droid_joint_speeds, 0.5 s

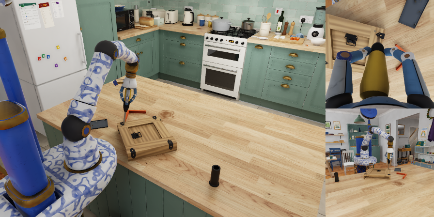R joints -8 38 13 82 0 70 -20, 523 172 204, -20 9 -98, 77 63 -10, 30, tips 0 -30 146, 18 8 145, -17 7 145. Torso joints 534. Base. Camera -387 -743 868, 71 51 -49, 58 -81 0

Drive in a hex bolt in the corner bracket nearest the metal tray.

[-0.03, -0.06, -0.01, 0.09, -0.02, -0.08, 0.04, 0.90, 0.000, 0.000, 0.000, 0.000, 0.000, 0.000, 0.000, 0.000, 0.000, 0.000, 0.000, 0.000, 0.000]
